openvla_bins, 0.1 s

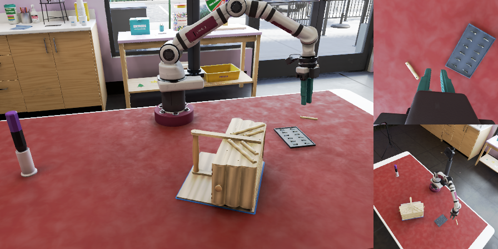R 466 -92 1187, 11 92 37, -86 28 -44, 19. Camera 570, -2 -89 -45

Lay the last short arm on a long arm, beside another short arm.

136 128 142 125 109 116 61
